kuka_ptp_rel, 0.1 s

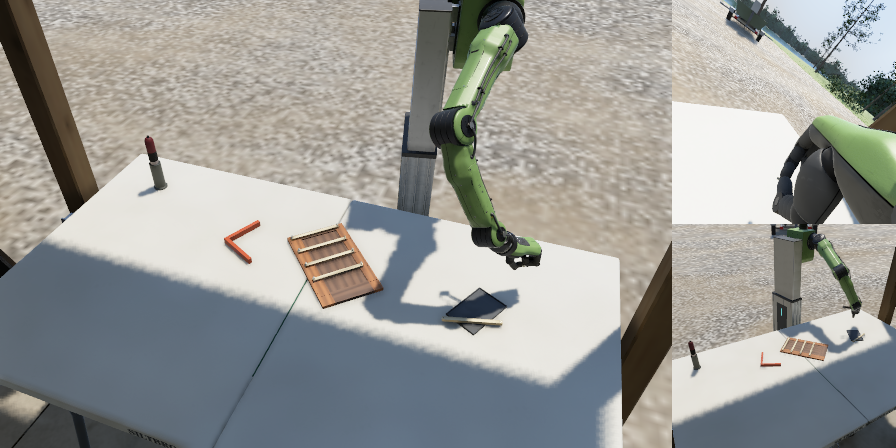R joints -54 60 75 35 40, 195 -480 82, 21 6 -98, 88 42 22, 0, tips 18 39 106, 19 52 108, 7 44 68, -10 41 61. Torso joints 836. Base. Camera -157 -1659 1197, -11 75 -65, 99 14 -1

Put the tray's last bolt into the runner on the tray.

PTP_REL {A1 -0.03, A2 -0.02, A3 -0.02, A4 0.06, A5 -0.04}
SET_base({forward 6.7, left 0.0, turn_left 0.59})
